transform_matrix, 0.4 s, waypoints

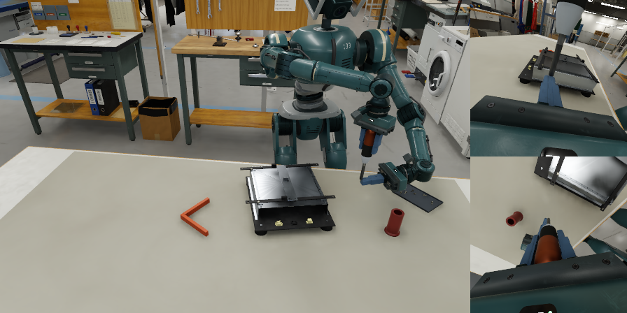R 547 -3 259, 0 -1 -100, -82 -57 1, 34. L 549 10 123, 0 -99 -12, -100 0 0, 0. Base. Camera 1438 -528 822, -84 9 -53, 11 99 -2
right matrix: 0.570 -0.822 -0.003 0.547 -0.822 -0.570 -0.006 -0.003 0.003 0.005 -1.000 0.259; gripper: 0.034
left matrix: -0.003 -1.000 0.004 0.549 -0.118 -0.003 -0.993 0.010 0.993 -0.003 -0.118 0.123; gripper: 0.000
base: 0.000 0.000 0.000

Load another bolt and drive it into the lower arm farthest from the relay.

right matrix: 0.570 -0.822 -0.002 0.547 -0.822 -0.570 -0.004 -0.003 0.002 0.004 -1.000 0.260; gripper: 0.000
left matrix: -0.003 -1.000 0.004 0.548 -0.118 -0.003 -0.993 0.012 0.993 -0.003 -0.118 0.121; gripper: 0.011
